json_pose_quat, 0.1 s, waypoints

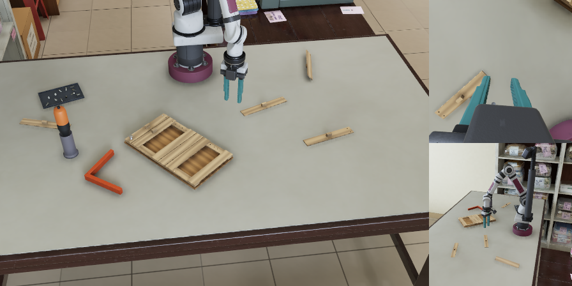R 291 121 76, 1 -1 -100, -44 -90 1, 34. Camera 1654 -99 1130, -73 8 -67, 12 99 -1
{"arm": {"position": [0.291, 0.121, 0.076], "rotation": [0.005, 0.975, -0.224, 0.004], "gripper": 0.034}}

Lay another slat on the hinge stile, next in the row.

{"arm": {"position": [0.270, 0.202, 0.067], "rotation": [0.000, 0.997, 0.072, -0.001]}}
